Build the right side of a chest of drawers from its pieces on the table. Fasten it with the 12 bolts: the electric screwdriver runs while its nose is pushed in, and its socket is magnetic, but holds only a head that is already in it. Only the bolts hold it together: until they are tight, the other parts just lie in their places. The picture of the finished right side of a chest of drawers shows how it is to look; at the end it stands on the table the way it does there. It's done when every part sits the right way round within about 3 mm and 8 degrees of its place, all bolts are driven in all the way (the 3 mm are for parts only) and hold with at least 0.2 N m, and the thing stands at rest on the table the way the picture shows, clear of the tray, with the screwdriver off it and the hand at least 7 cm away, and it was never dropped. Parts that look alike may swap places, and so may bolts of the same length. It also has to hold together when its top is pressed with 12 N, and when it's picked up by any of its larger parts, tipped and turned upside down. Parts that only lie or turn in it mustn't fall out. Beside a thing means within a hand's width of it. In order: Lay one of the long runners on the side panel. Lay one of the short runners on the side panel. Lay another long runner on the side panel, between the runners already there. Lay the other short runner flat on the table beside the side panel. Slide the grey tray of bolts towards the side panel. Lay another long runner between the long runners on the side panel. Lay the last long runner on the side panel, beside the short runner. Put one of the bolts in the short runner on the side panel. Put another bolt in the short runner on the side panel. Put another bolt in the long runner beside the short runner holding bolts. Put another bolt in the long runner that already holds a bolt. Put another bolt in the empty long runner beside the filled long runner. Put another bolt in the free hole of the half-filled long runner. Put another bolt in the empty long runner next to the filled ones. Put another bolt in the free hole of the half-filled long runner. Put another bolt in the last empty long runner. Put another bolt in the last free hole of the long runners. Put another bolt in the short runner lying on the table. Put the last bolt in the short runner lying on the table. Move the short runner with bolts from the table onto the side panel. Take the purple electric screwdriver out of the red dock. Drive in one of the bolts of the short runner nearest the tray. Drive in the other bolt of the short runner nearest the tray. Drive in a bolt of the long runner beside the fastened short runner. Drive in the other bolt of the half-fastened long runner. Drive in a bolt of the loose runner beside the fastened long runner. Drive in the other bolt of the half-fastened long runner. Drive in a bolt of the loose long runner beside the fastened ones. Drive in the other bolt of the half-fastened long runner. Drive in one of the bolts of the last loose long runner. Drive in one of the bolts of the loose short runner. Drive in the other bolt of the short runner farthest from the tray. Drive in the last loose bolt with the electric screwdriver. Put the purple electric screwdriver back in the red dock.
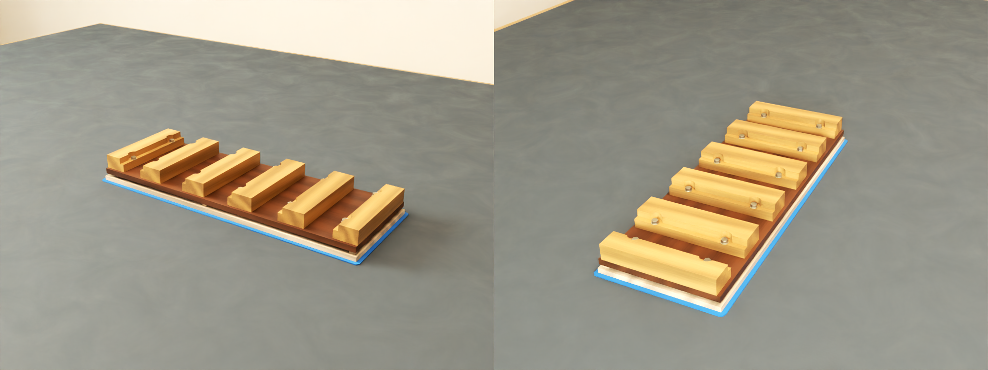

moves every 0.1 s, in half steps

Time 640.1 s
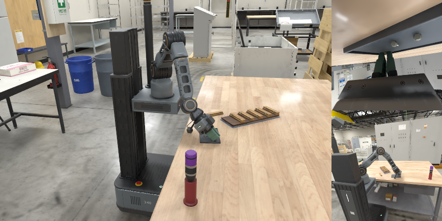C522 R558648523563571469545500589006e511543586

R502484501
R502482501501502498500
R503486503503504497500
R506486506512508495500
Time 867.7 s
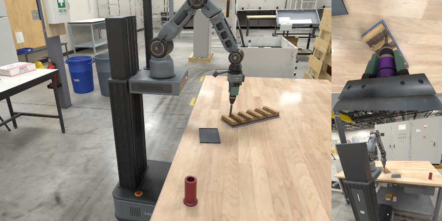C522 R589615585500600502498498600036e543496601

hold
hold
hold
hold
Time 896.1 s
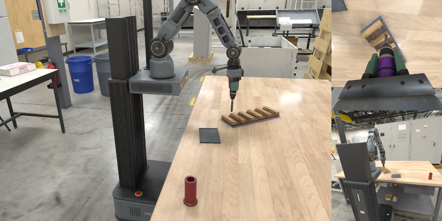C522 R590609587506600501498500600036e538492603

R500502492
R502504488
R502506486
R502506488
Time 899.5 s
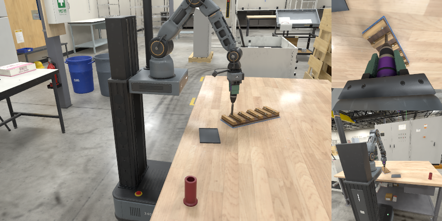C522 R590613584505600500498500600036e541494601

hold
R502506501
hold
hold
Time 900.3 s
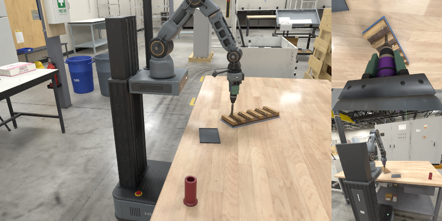C522 R590613584505600500498500600036e541494601

hold
hold
hold
hold
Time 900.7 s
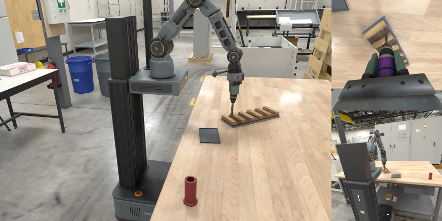C522 R590613584505600500498500600036e541494601

hold
hold
R500508500
hold
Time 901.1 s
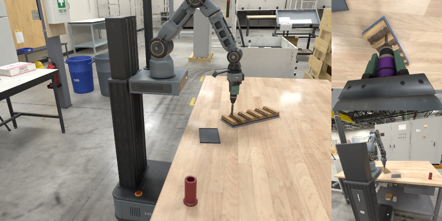C522 R590613584505600500498500600036e541494601

hold
hold
hold
hold
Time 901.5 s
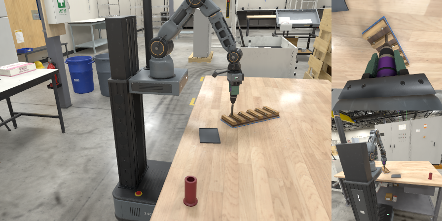C522 R590613584505600500498500600036e541495601

hold
R502508501
hold
hold
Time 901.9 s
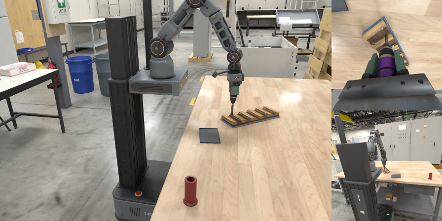C522 R590614584505600500498500600036e541495601

hold
hold
hold
hold
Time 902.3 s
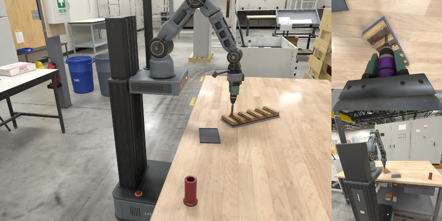C522 R590614584505600500498500600036e541495601

hold
R502508501
hold
hold
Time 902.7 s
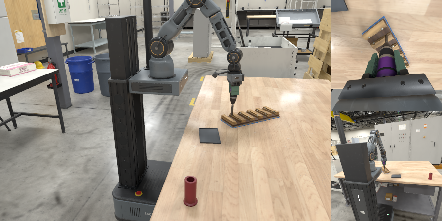C522 R590614584505600500498500600036e542495601

hold
hold
hold
hold
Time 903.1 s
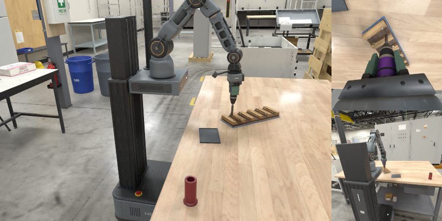C522 R590614584505600500498500600036e542495601

R502508501
hold
hold
hold
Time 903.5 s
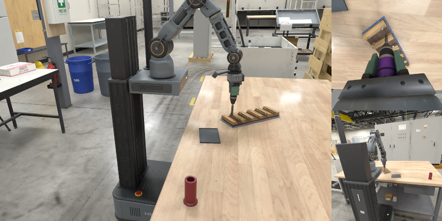C522 R590614584505600500498500600036e542495601

hold
hold
hold
hold
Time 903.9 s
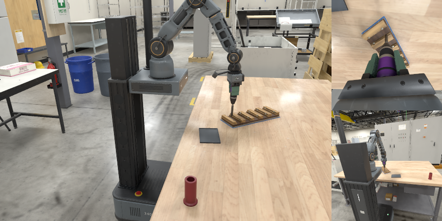C522 R590614584505600501497500600036e542495601

R501508502
hold
hold
hold
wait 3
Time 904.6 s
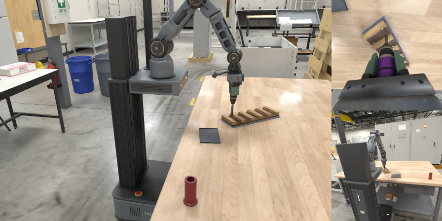C522 R590614584505600500498500600036e542495601

hold
hold
hold
hold
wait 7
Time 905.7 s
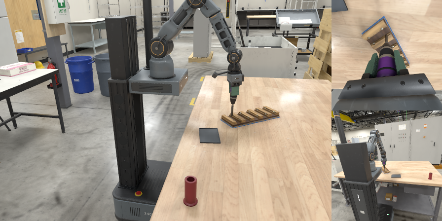C522 R590614584505600500498500600036e542495601

hold
hold
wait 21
R502500501
R502478501
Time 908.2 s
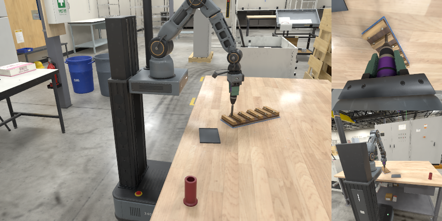C522 R590614584505600500498500600036e542495601

R502460501
R502462501
R502476501
R508492502
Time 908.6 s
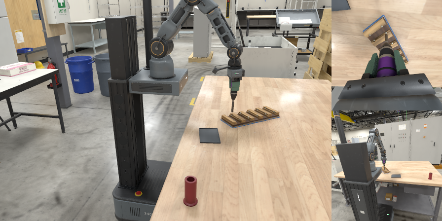C522 R590608584506600501498500600036e538492602

R520496504
R532500506
R542500507
R545502510
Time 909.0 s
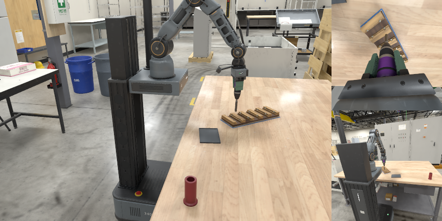C522 R595608585505600501498500600036e541494603

R541500510
R531500507
R522500505
hold
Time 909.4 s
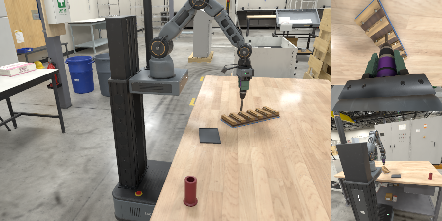C522 R603608586506600501498500600036e545497603

hold
hold
hold
hold
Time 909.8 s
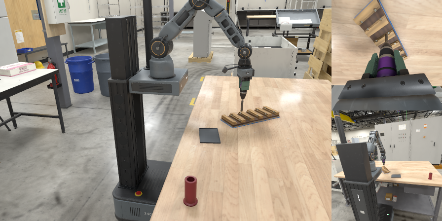C522 R603608587506600501498500600036e545497603

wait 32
R499500504
R500502508
R499504510
R499504510
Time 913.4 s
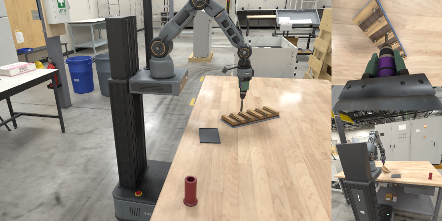C522 R603609588506600501498500600036e545497604

R499506510
R500506508
R499506504
R500504500
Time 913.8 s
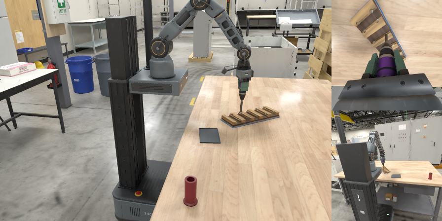C522 R603611589506600501498500600036e546498604

R500502500
R500502500
hold
hold
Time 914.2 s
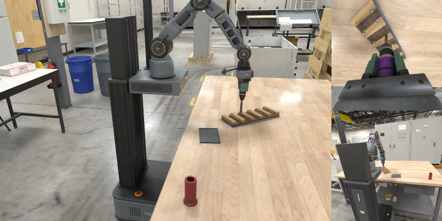C522 R603611589506600500498500600036e546498604

hold
hold
hold
hold
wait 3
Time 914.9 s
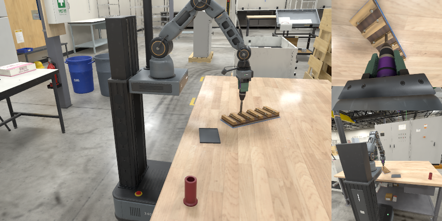C522 R603611589506600500498500600036e546498604

hold
hold
hold
hold
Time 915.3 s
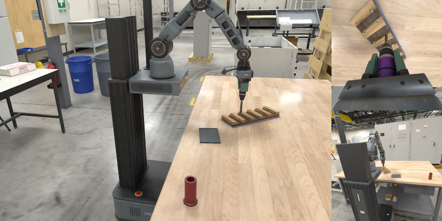C522 R603611589506600500498500600036e546498604

hold
hold
hold
R500502500
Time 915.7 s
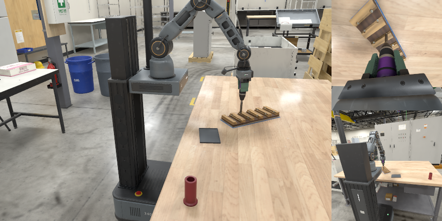C522 R603611589506600500498500600036e546498604

R500504500
R500506500
R500506500
R500506500
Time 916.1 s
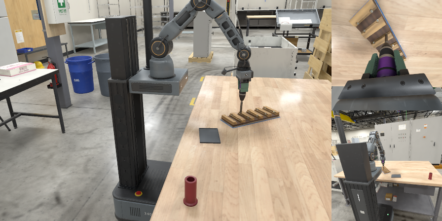C522 R603612589506600500498500600036e546498604

hold
R500506500
hold
hold
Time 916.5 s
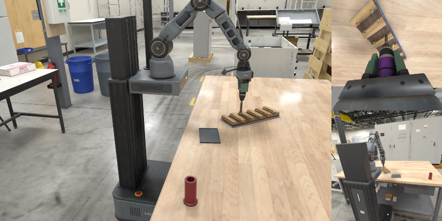C522 R603612589505600500498500600036e547498604

R501506502
R502508501
R500506500
hold
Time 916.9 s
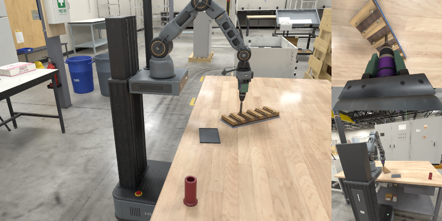C522 R603612589505600500498500600036e547499604

R500504500
R500506500
R502506501
R502506501
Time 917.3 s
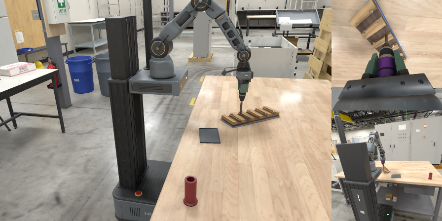C522 R603613589505600500498500600036e547499604

hold
hold
R500506500
hold
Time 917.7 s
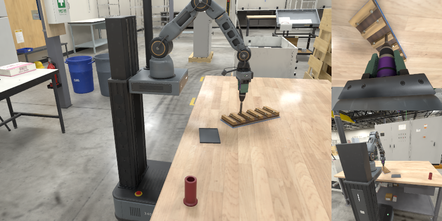C522 R603613589505600500498500600036e547499604

R502506501
R502506501
hold
hold
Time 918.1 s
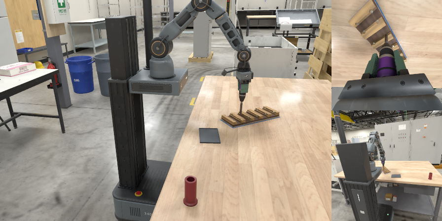C522 R603613589505600500498500600036e547499604

hold
R502506501
hold
R502506501
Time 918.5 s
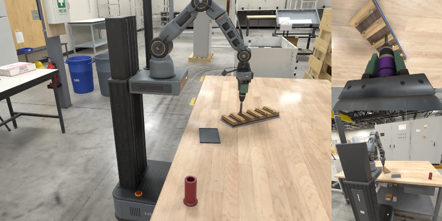C522 R603613589505600500498500600036e547499604

hold
R500506500
hold
R502506501
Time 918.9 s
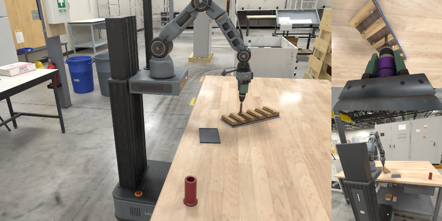C522 R603613589505600500498500600036e547499604

R502506501
hold
hold
R502506501
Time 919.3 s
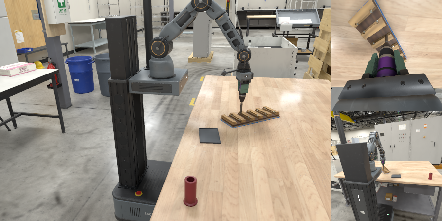C522 R603614589505600500498500600036e548499604

R502508501
hold
hold
hold
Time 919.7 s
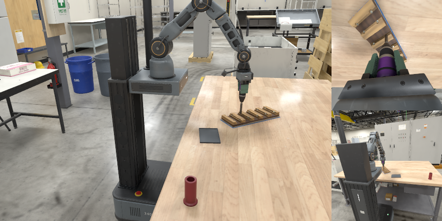C522 R603614589505600500498500600036e548499604

hold
hold
hold
hold
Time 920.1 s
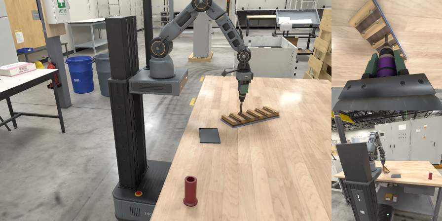C522 R603614589505600500498500600036e548499604

R502508501
hold
R502506501
hold
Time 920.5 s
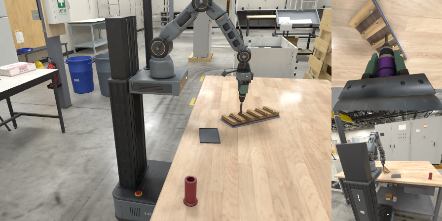C522 R603614589505600500498500600036e548500604

hold
hold
R502508501
hold
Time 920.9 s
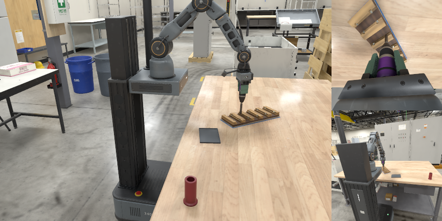C522 R603614589505600500498500600036e548500604

hold
hold
hold
hold
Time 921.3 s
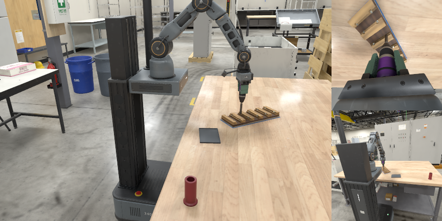C522 R603614589505600500498500600036e548500604

hold
hold
hold
hold
